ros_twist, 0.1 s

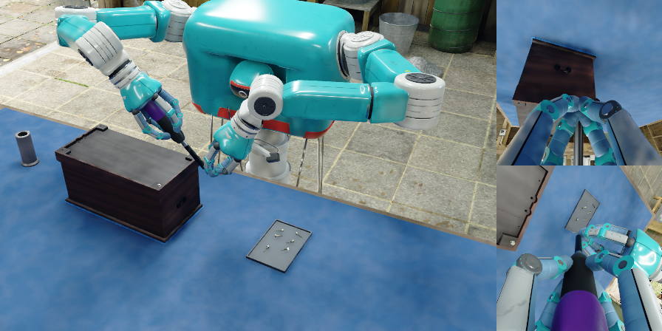R 498 -7 283, -15 60 -79, 31 79 53, 22, tips 0 -18 122, 18 0 122, 0 17 123, -18 0 122. L 476 75 191, 14 -50 -85, 51 78 -37, 0, tips 0 6 124, 6 0 124, 0 -5 123, -5 0 123. Base. Camera 1286 546 837, -75 -36 -56, -43 90 0

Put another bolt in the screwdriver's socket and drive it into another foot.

right_twist: {linear: {x: 0.000, y: 0.000, z: 0.000}, angular: {x: 0.00, y: 0.00, z: 0.00}}
right_gripper: {position: 0.007}
right_thumb: {thumb_x: 0.000, thumb_y: 0.000, thumb_z: 0.000}
right_index: {index_x: 0.000, index_y: 0.000, index_z: 0.000}
right_middle: {middle_x: 0.000, middle_y: 0.000, middle_z: 0.000}
right_ring: {ring_x: 0.000, ring_y: 0.000, ring_z: 0.000}
left_twist: {linear: {x: 0.000, y: 0.000, z: 0.000}, angular: {x: 0.00, y: 0.00, z: 0.00}}
left_gripper: {position: 0.006}
left_thumb: {thumb_x: 0.000, thumb_y: 0.101, thumb_z: 0.025}
left_index: {index_x: 0.126, index_y: 0.000, index_z: 0.040}
left_middle: {middle_x: 0.000, middle_y: -0.121, middle_z: 0.040}
left_ring: {ring_x: -0.121, ring_y: 0.000, ring_z: 0.040}
cmd_vel: {linear: {x: 0.000, y: 0.000}, angular: {z: 0.00}}
